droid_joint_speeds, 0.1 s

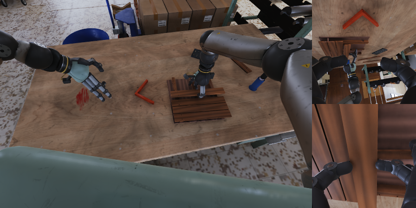R joints 87 10 -120 51 -71 22 120, 616 -160 58, -15 -3 -99, 96 22 -16, 34, tips 0 -27 129, 23 78 145, 0 25 131, -23 78 145. L joints 71 86 -75 123 -48 7 -33, 503 292 242, 40 -51 -76, 89 40 21, 49, tips 0 34 129, 23 -100 131, 0 -32 131, -23 -103 129. Torso joints 750. Base. Camera 123 11 701, 51 7 -86, 14 -99 0

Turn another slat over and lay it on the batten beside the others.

[-0.04, 0.00, -0.01, -0.02, 0.03, -0.02, -0.01, 0.85, 0.000, 0.000, 0.000, 0.000, 0.000, 0.000, 0.000, 0.000, 0.000, 0.000, 0.000, 0.000, 0.00, 0.00, 0.00, 0.00, 0.00, 0.00, 0.00, 0.61, 0.000, 0.000, 0.000, 0.000, 0.000, 0.000, 0.000, 0.000, 0.000, 0.000, 0.000, 0.000, 0.000, 0.000, 0.000, 0.00]
